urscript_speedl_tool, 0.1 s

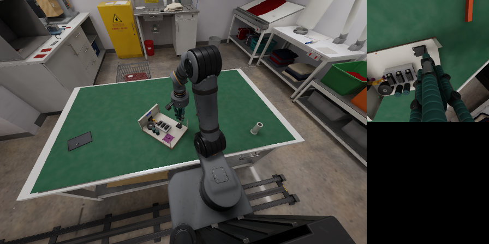R -17 631 512, 1 100 0, 100 -1 -5, 30. Base. Camera 773, 0 80 60, 100 0 0

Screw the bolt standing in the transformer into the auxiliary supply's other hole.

speedl(in_tool([0.001, 0.001, -0.004, 0.00, 0.00, 0.00]), a=5)
rq_move(253)
set_base([0.000, 0.000, 0.00])
